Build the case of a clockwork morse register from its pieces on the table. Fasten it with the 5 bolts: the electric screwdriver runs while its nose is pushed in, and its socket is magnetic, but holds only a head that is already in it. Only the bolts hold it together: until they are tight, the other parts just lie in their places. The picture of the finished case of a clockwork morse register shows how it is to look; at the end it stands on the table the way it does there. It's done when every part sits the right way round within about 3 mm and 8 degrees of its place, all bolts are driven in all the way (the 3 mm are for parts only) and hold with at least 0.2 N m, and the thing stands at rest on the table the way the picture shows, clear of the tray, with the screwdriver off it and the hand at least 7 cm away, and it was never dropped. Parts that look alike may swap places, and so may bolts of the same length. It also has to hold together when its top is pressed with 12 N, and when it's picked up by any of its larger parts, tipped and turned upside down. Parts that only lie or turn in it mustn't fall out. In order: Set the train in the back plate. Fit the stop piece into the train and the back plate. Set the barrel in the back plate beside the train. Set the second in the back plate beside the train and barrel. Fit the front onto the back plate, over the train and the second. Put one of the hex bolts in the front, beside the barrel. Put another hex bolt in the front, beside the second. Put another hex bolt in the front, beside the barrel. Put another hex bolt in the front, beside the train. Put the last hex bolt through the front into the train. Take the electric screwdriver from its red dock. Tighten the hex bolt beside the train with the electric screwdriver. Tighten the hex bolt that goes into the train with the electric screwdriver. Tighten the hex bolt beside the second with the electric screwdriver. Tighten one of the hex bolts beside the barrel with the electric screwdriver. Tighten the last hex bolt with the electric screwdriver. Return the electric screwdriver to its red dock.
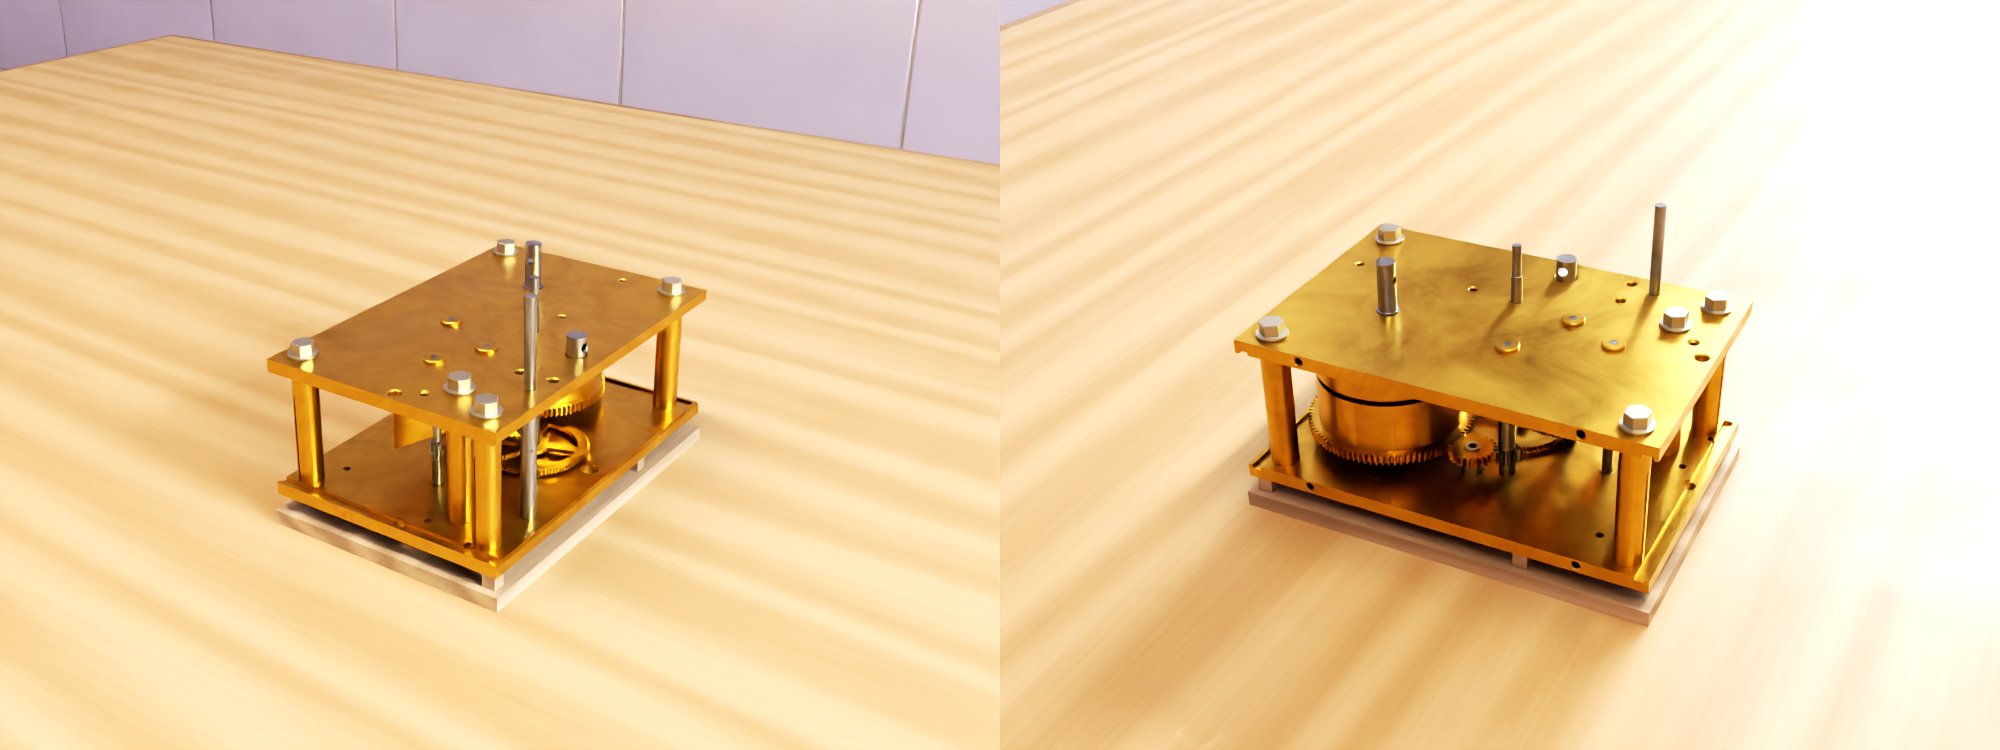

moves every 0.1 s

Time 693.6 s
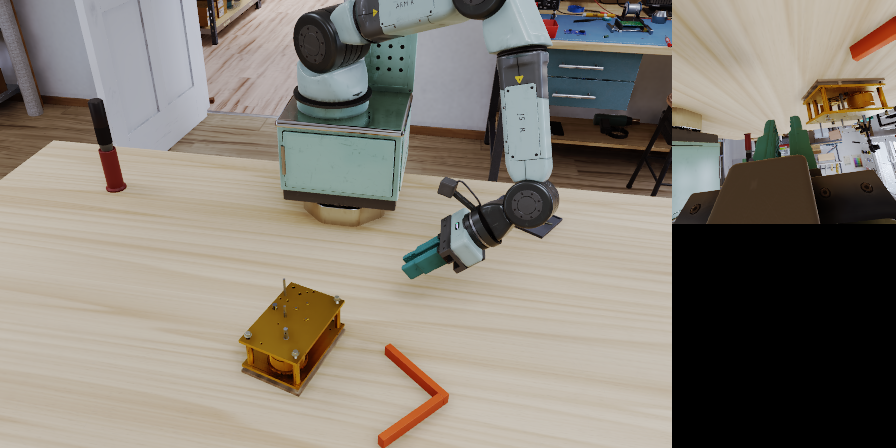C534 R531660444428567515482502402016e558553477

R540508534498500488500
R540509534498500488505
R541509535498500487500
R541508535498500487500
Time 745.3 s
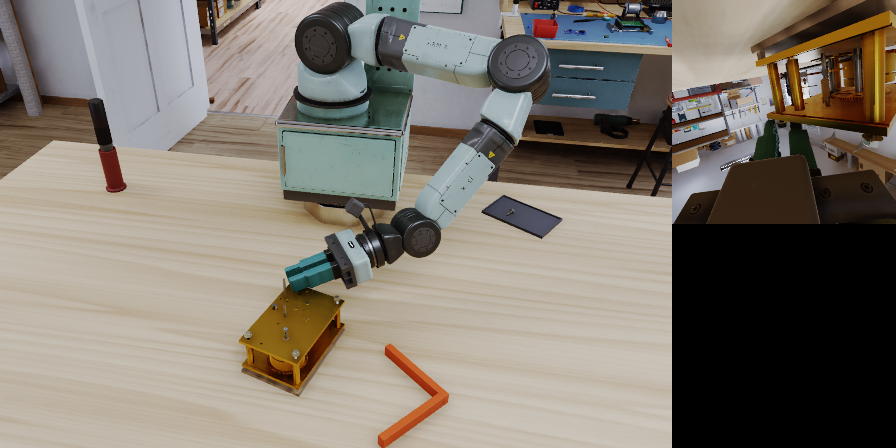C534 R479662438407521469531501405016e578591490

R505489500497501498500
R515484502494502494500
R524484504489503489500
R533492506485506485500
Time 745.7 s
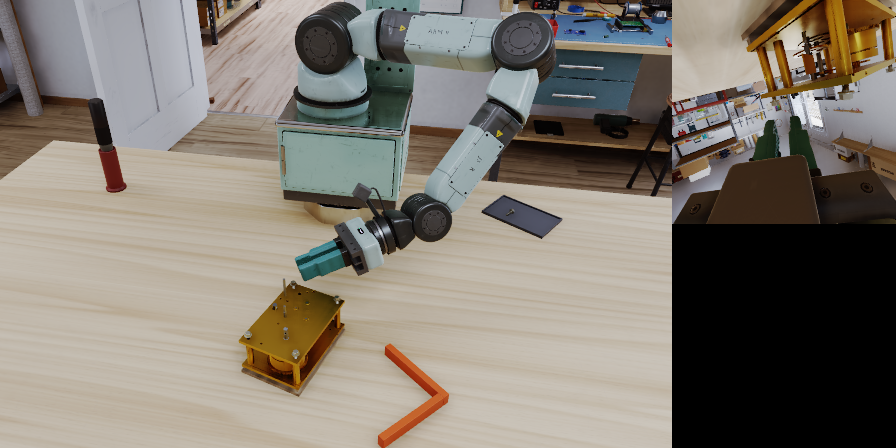C534 R485656439408526469529489405016e579581494

R539501508483508483500
R541506510483508482500
R542508511483509482500
R542507513483511482500
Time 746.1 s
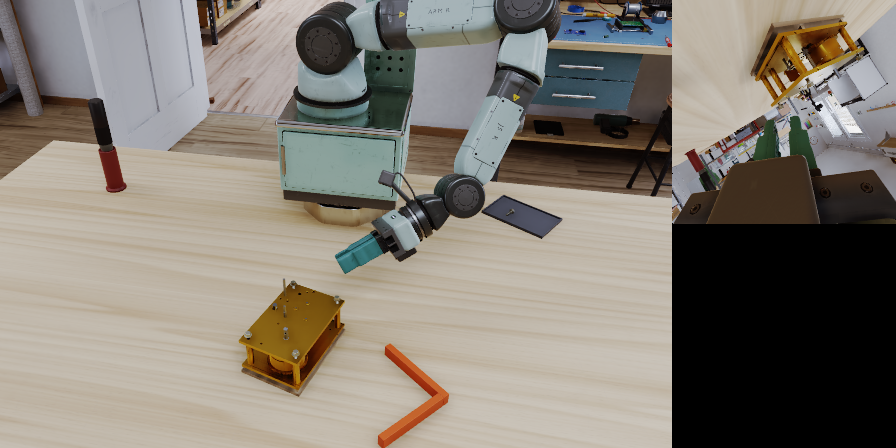C534 R503658443414543471510459409016e580568501

R543507515484512482500
R543508516484512483500
R542509517485513483500
R541508518486514483500
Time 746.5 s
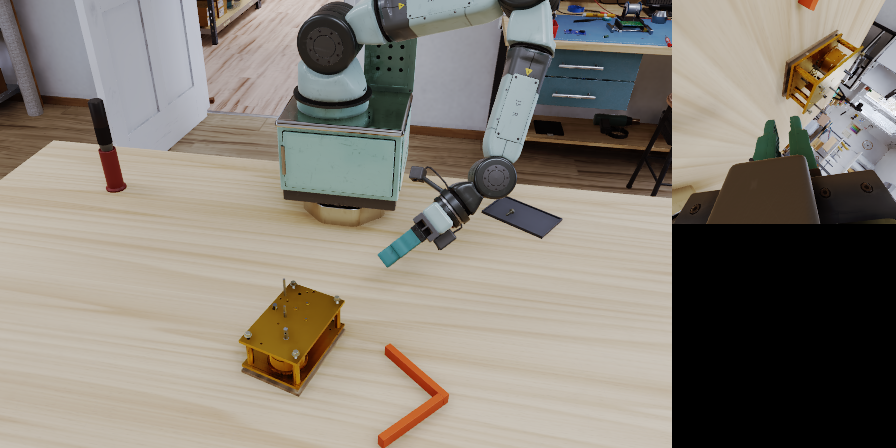C534 R522662450423558474480439423016e580559508

R541507520486515483500
R540507522487516483500e500487518
R540507523488517483505
R540507524489517484500
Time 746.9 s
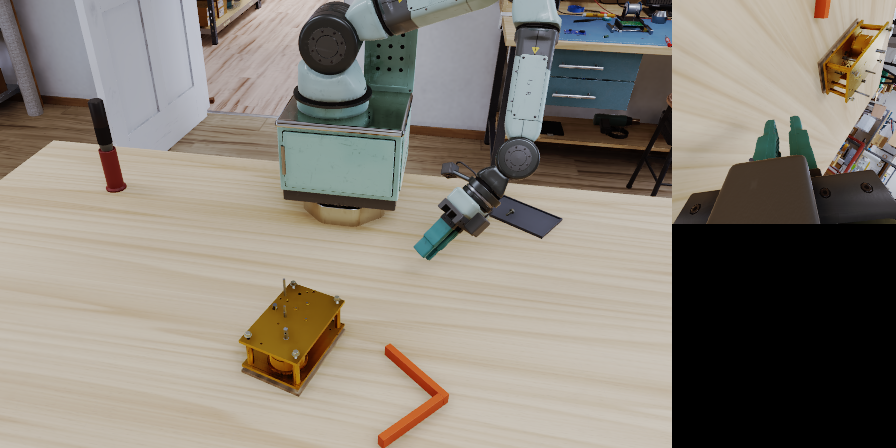C534 R540665460434572478447435446016e580553516

R539507526489518484500
R539507528490519484500
R537506529491519484497
R536506530491520485500
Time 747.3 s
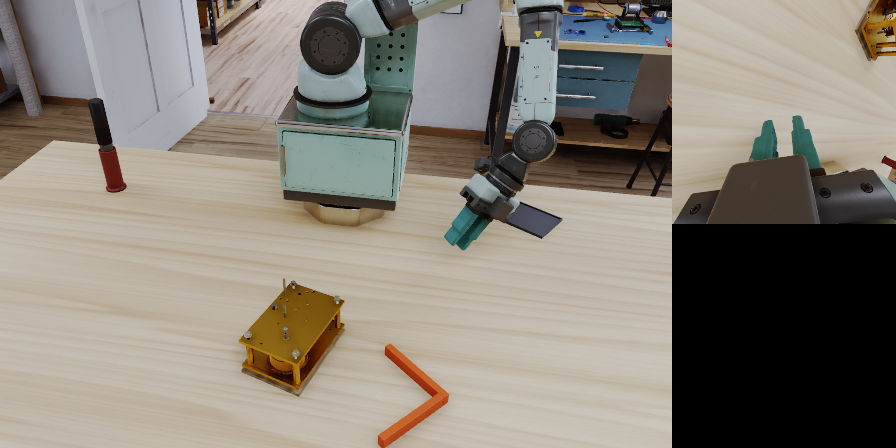C534 R557668472447583483421445475021e580549524

R534507530492520485500
R535507531493521485500
R534506531494522485500
R532506532495522486500
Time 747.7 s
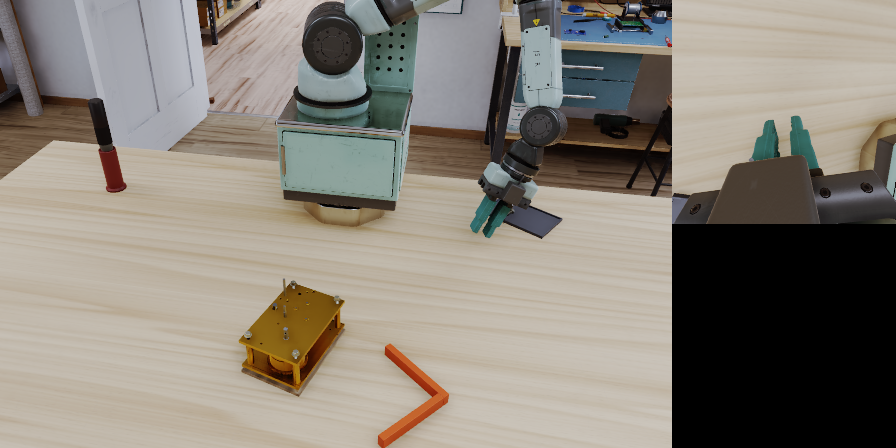C534 R572670486462592487408463509018e579546532

R530506535496522486500
R529505536497522486500
R528505536498523487500
R529505538499524487500e496493508
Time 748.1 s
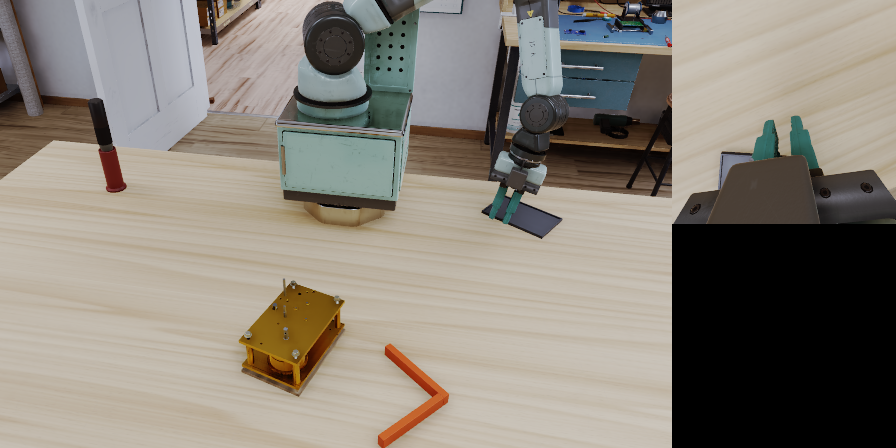C534 R585673502478597493411483543018e578544539

R528505538500523487500e496493502
R526505537501523488500e496494500
R524506535502522489500
R518509528502517491500
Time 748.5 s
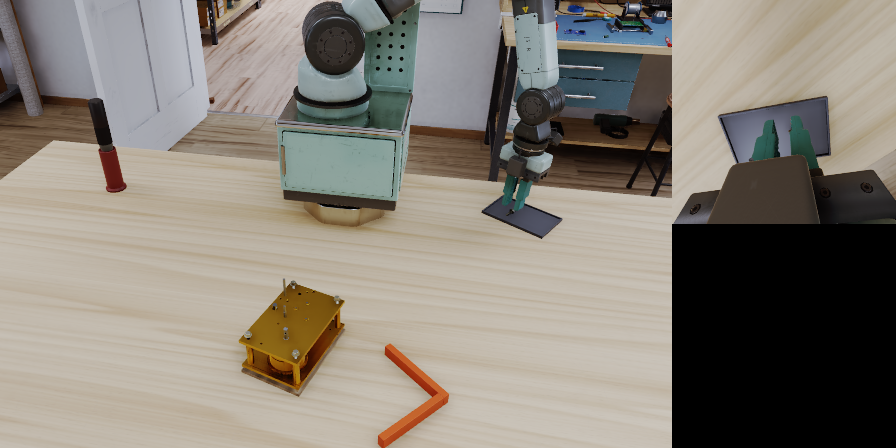C534 R597675518494600498430497571018e576542540

R512511520502512494500
R506511510501507497500
R502509503
R500505501500500499500
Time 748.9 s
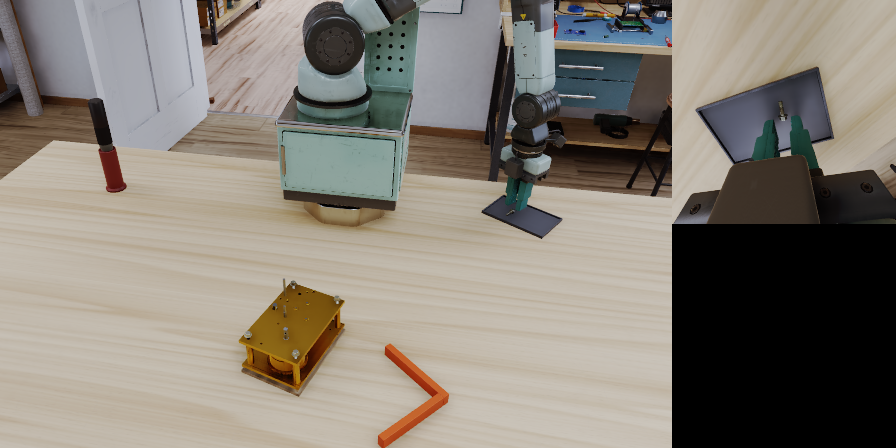C534 R600680523500600500438500579018e578544540

hold
hold
hold
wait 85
R500501500
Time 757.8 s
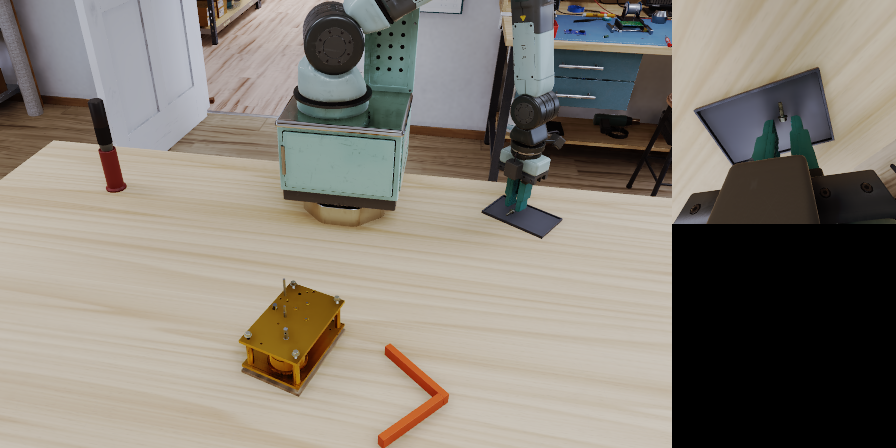C534 R600680523501600500438500579018e578544539

R500504500
R500505500
R500505500
R500505500
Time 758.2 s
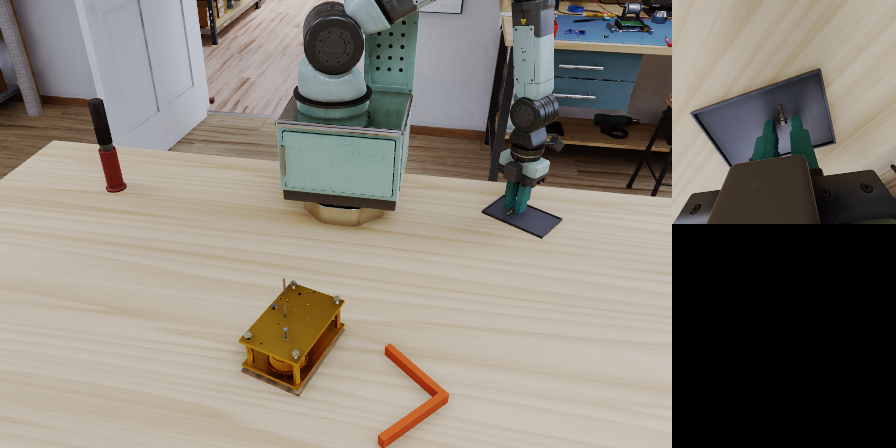C534 R600682523501600500438500579018e579546538

R500504500
R500503499
R500502499
R500502500
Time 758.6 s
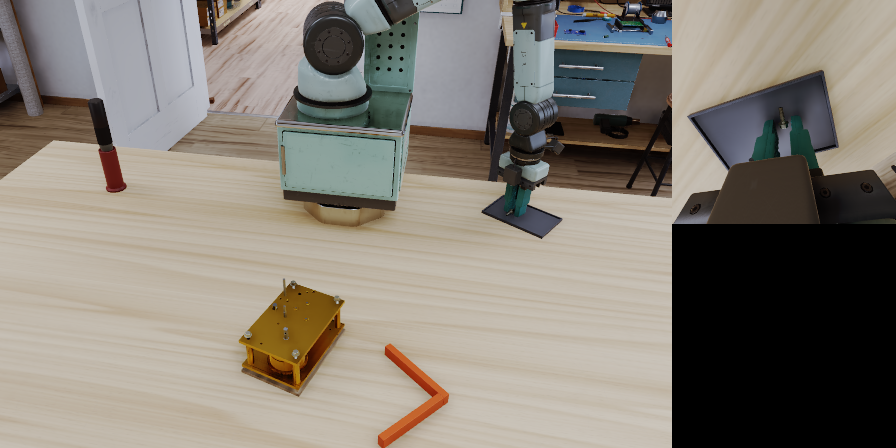C534 R600684523501600500438500579018e579547537

R500503500
R500500500
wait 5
R500500500500500500482
hold
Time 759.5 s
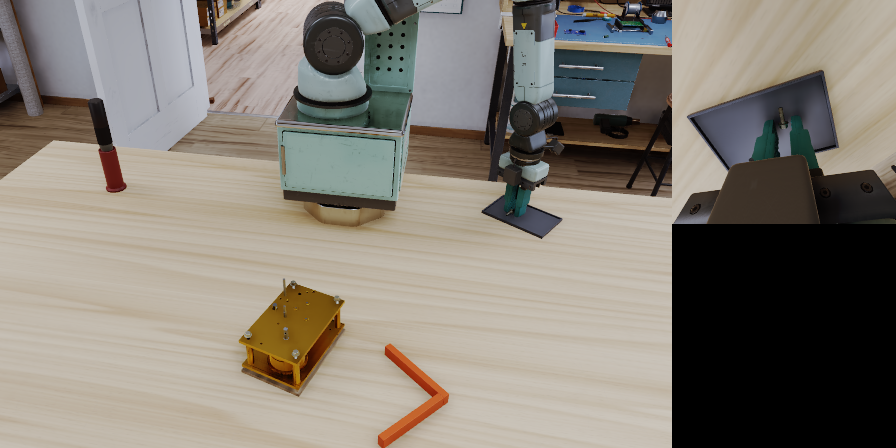C534 R600684523501600500438500579018e579547537

hold
hold
hold
R501498500
R501494500
